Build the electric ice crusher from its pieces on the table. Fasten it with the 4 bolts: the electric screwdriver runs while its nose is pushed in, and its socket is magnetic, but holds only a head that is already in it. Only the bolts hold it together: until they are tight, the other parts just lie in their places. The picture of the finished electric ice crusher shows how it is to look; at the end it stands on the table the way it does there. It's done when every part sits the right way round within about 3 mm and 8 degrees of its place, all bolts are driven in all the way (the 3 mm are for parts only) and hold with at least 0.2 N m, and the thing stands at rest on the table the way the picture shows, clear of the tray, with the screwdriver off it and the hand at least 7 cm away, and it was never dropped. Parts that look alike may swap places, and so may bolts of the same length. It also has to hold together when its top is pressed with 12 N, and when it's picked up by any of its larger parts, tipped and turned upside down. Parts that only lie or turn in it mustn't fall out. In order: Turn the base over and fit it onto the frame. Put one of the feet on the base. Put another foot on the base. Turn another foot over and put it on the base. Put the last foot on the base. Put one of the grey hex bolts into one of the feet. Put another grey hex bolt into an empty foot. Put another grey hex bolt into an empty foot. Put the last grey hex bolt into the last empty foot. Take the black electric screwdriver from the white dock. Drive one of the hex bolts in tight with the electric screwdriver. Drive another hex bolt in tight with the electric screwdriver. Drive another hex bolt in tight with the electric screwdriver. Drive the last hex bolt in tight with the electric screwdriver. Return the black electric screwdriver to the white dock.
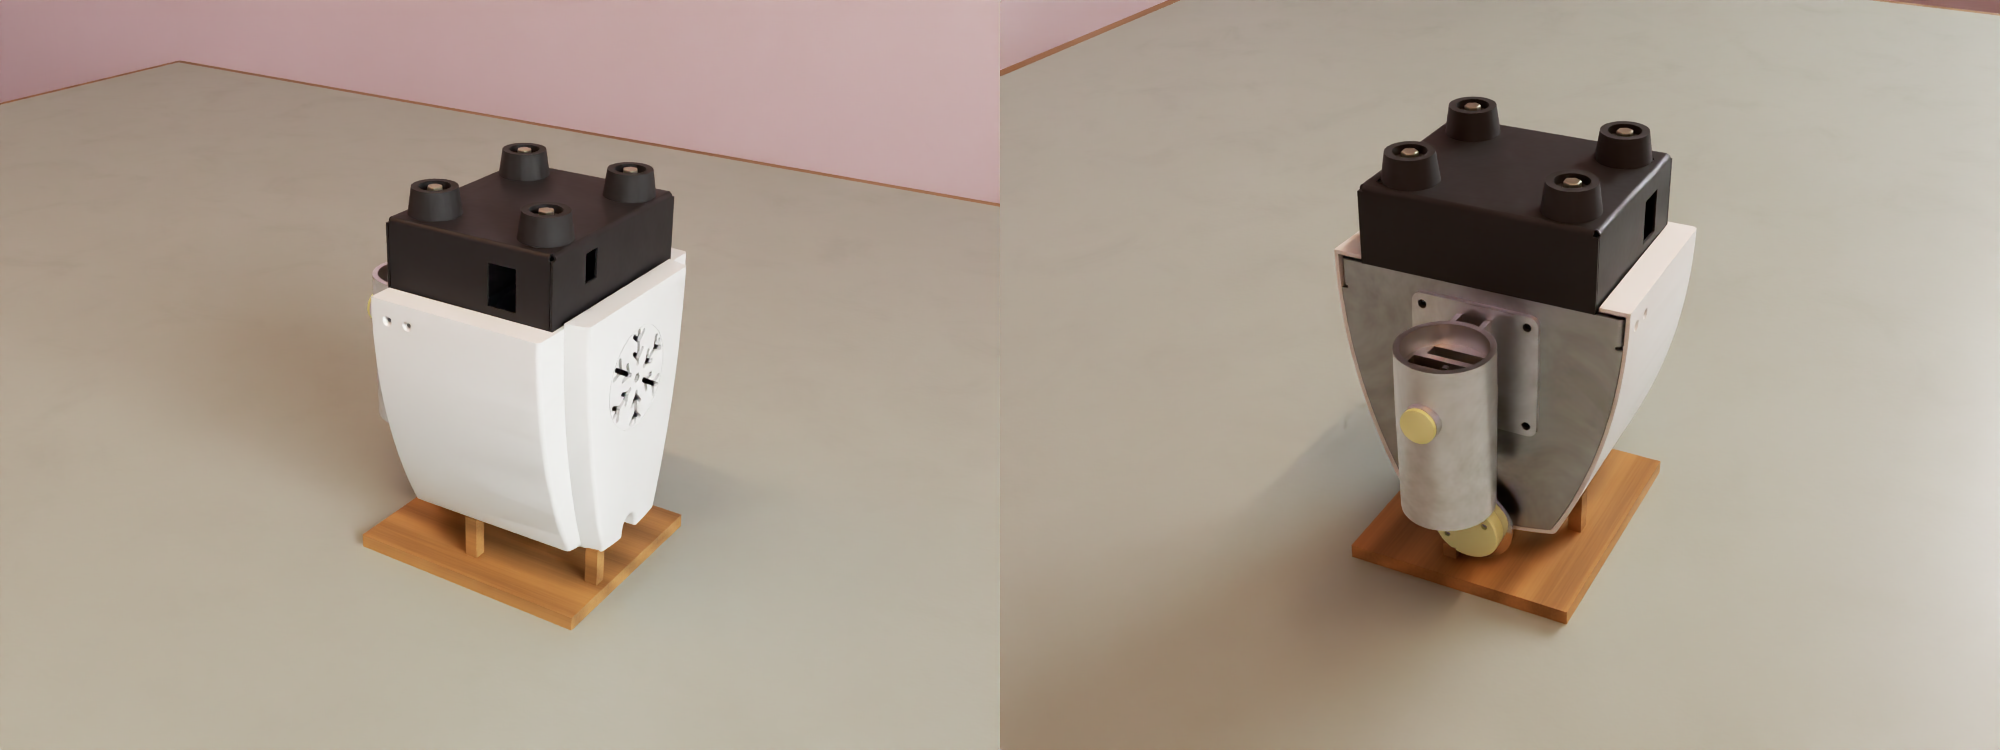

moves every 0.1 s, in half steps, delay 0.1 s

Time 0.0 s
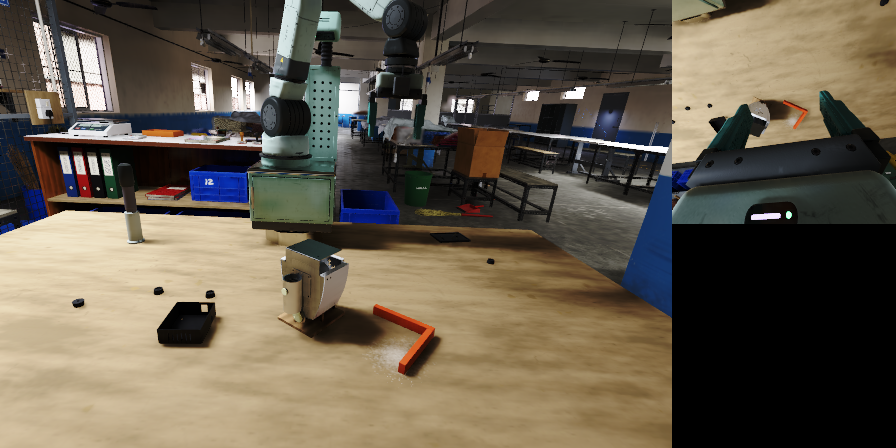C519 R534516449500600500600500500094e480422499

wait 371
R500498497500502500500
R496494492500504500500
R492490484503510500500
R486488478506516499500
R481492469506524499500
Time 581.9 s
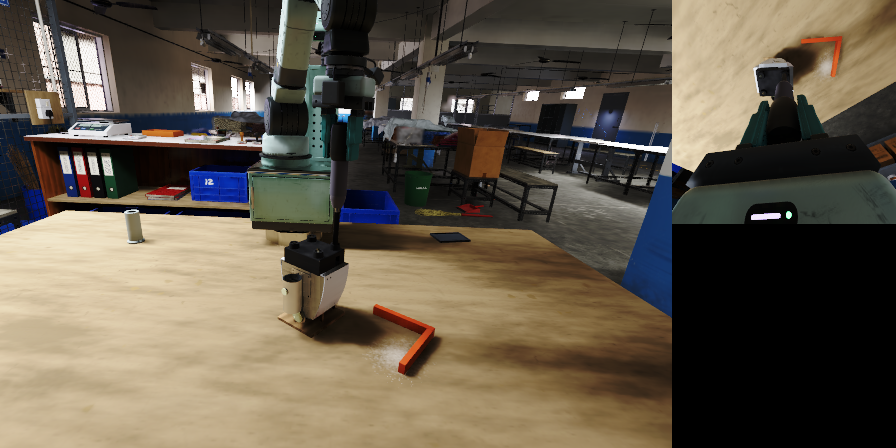C519 R503523402499600501587501451037e479432473

R500512500
hold
hold
R500512500
hold
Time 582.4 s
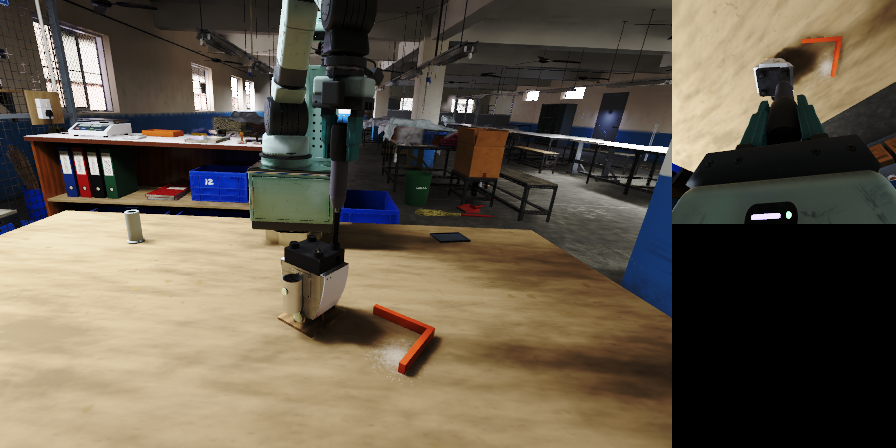C519 R503523402499600501587501451037e479432472

hold
hold
R501512498
hold
hold
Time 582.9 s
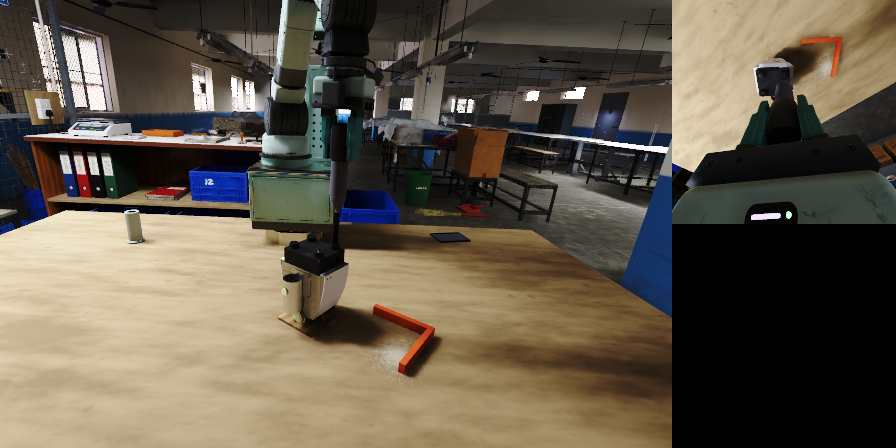C519 R503523402499600501588501452037e479432472

R500512500
hold
hold
hold
hold
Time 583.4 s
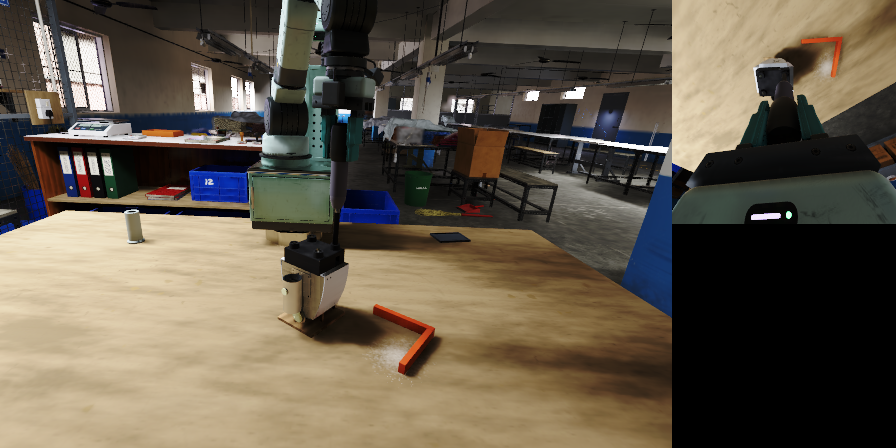C519 R503523402499600501587501451037e479432472

hold
hold
hold
hold
hold
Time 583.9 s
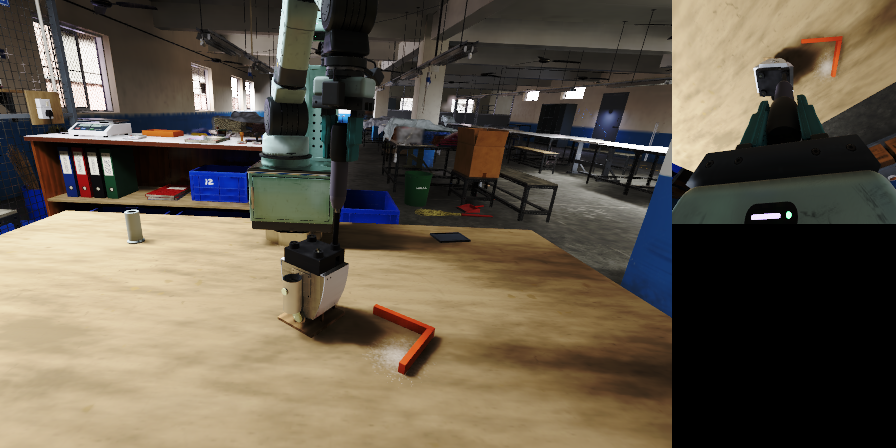C519 R503523402499600501587501451037e479432472

hold
hold
hold
hold
hold
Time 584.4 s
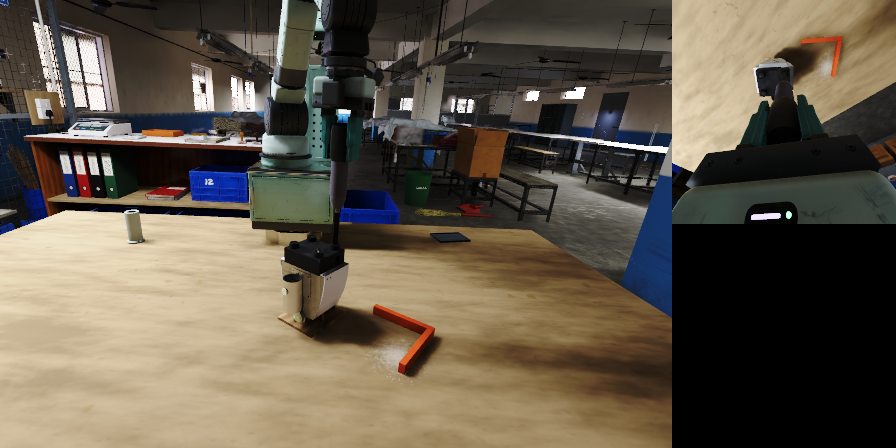C519 R503523402499600501587501451037e479432472

hold
hold
hold
hold
R500510500
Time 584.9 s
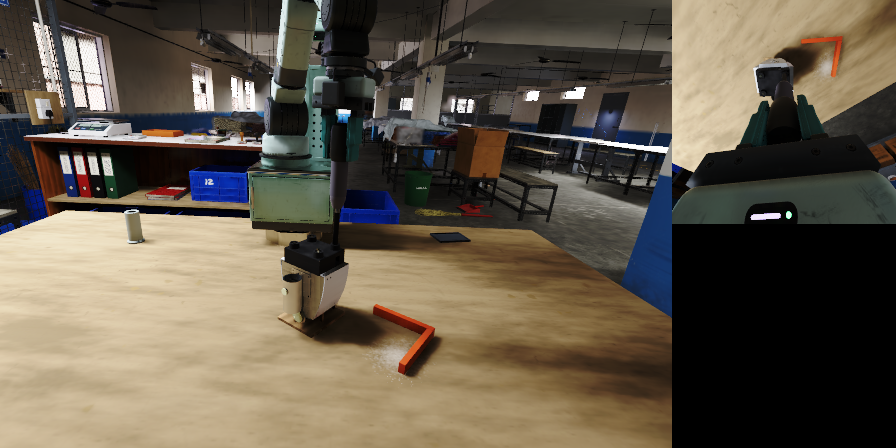C519 R503523402499600501587501451037e479432472

R501506498
R500498500
R500490500
R495484496
R490478493
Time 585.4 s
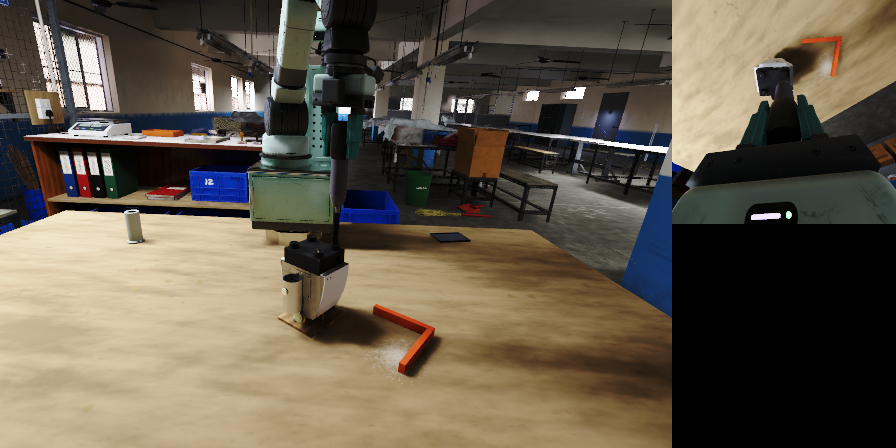C519 R503522402499600501587501451037e479432473

R479474485
R469482478
R461492472
R461498472
R469500478
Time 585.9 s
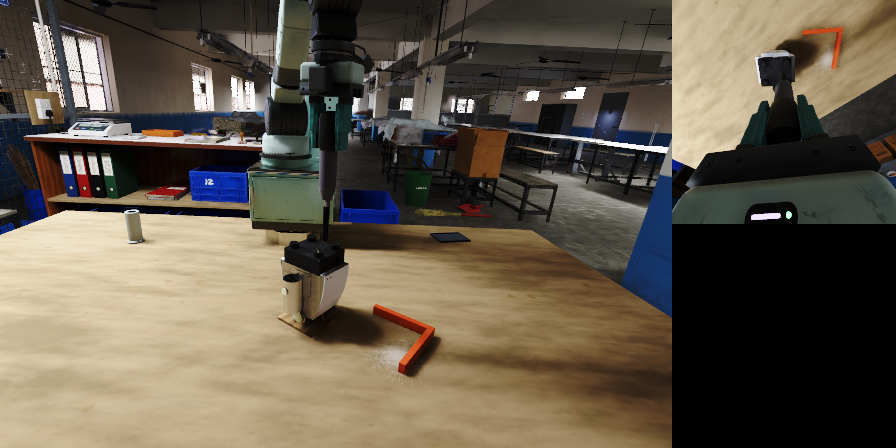C519 R496519397500600500587500451037e476432471

R482500484
R491500491
hold
hold
hold
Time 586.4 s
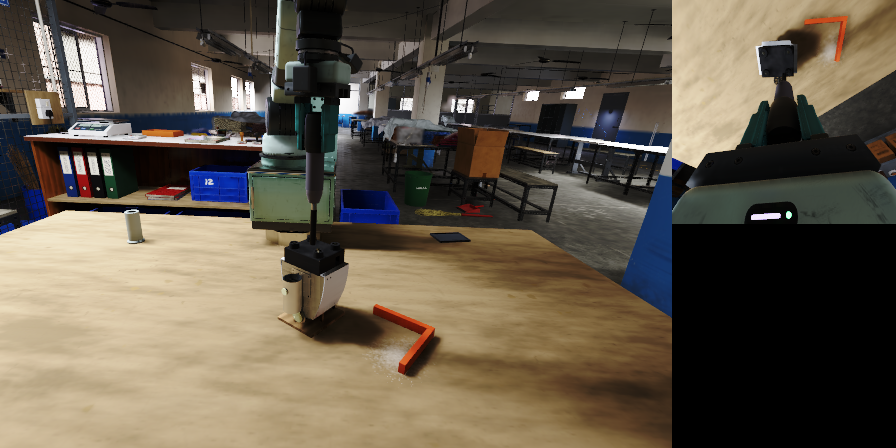C519 R493519394500600500587500451037e476433469

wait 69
R501498498
R505498496
R509498494
R512500494
R509500494
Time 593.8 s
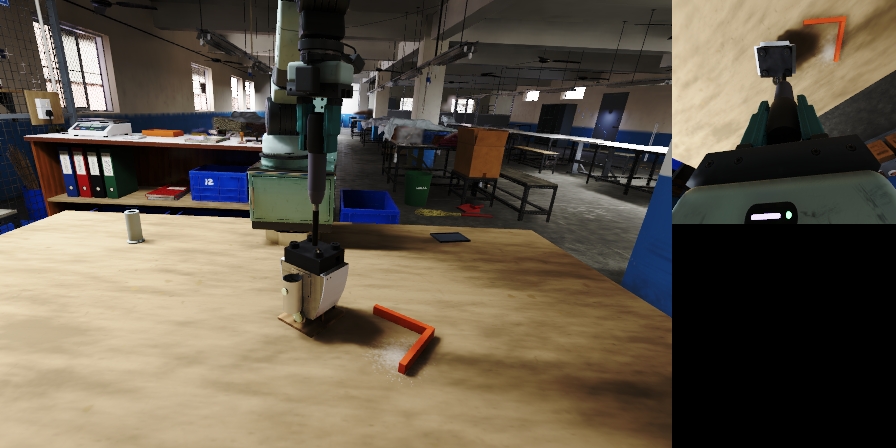C519 R494519393500600500587500451037e476434468

R506498495
hold
hold
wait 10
R500500500
R500506500
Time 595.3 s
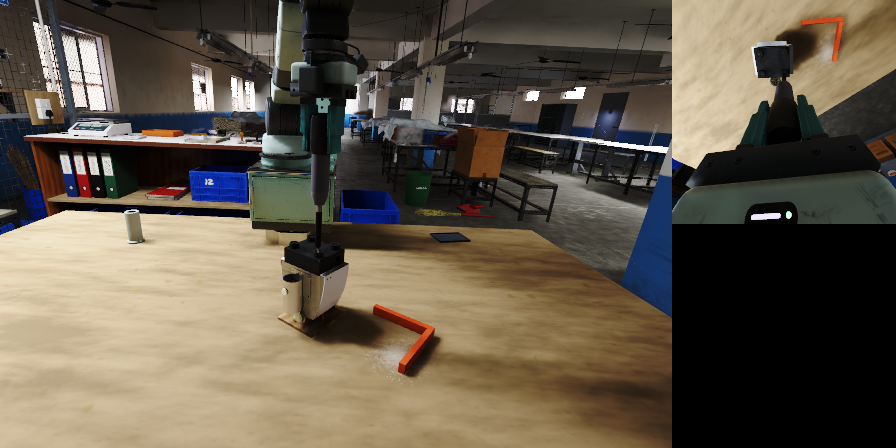C519 R495519392500600500587500451037e477435467

R500510500
R500510500
R500510500
R500512500
hold
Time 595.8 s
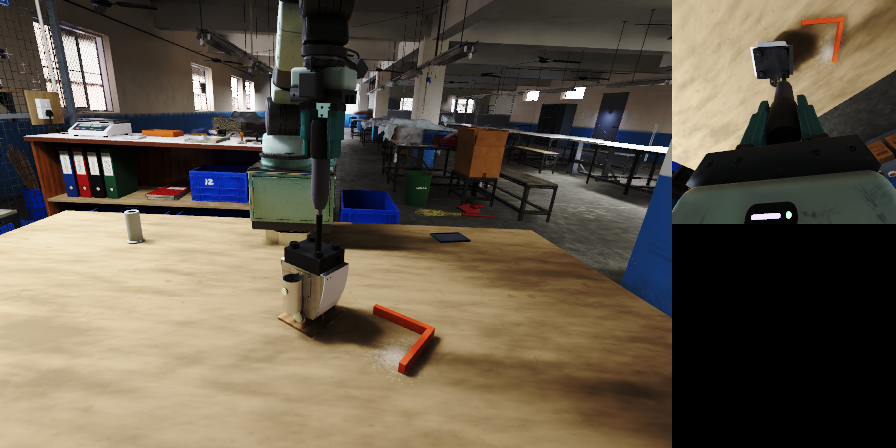C519 R495521392500600500587500451037e477435467

hold
R499508502
R500510500
hold
hold
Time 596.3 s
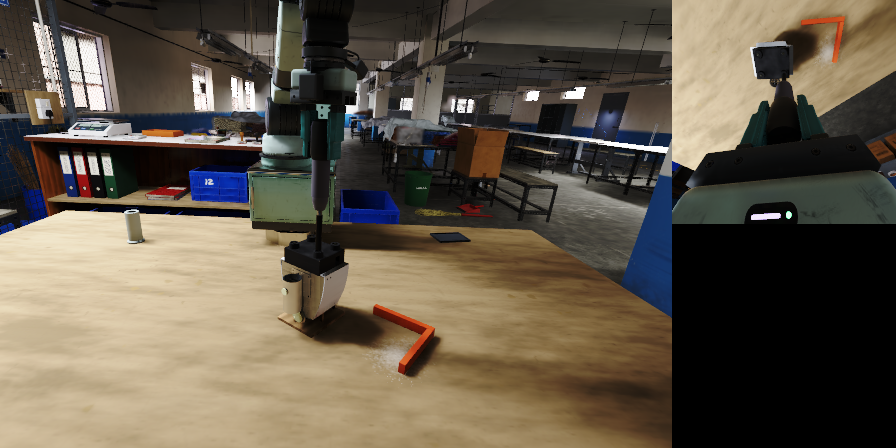C519 R495522392500600500587500451037e477435467

hold
R499510502
hold
hold
hold
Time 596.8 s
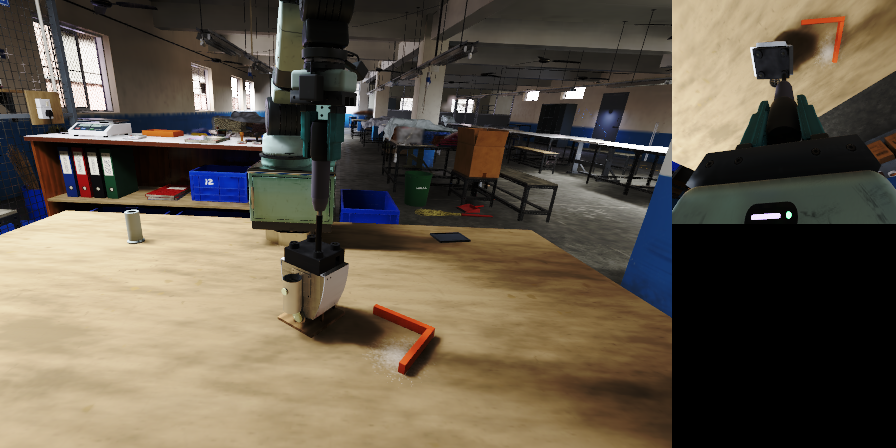C519 R495522392500600500587500451037e477435467

R500510500
hold
hold
hold
hold
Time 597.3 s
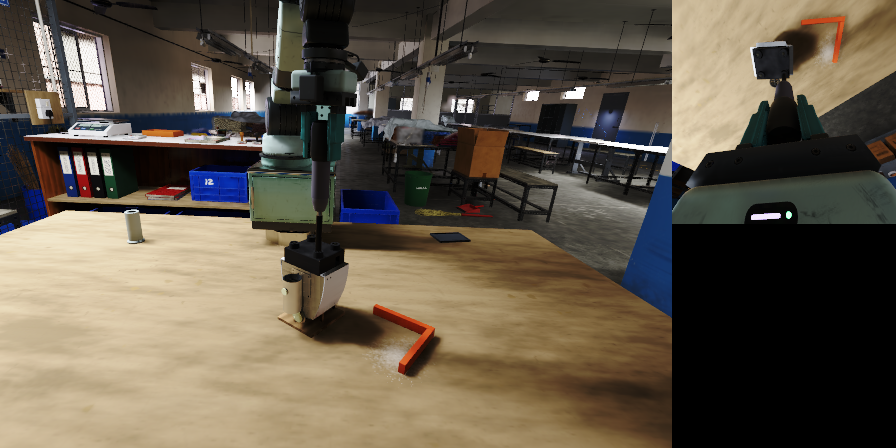C519 R495522392500600500587500451037e477435467

hold
hold
hold
hold
hold
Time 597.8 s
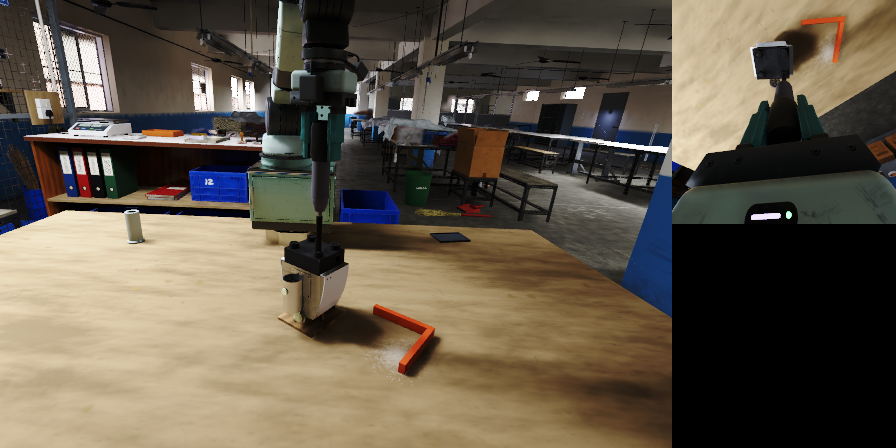C519 R495522392500600500587500451037e477435467

hold
hold
hold
hold
hold
